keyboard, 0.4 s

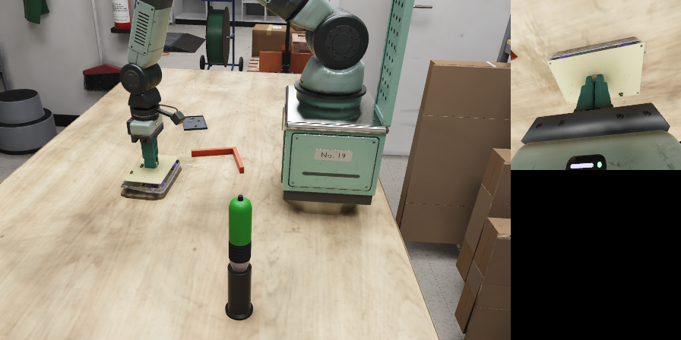R -252 508 974, 2 100 0, -14 0 -99, 7. Camera 563, 1 47 88, 100 -3 0

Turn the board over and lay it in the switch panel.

> f5 x6
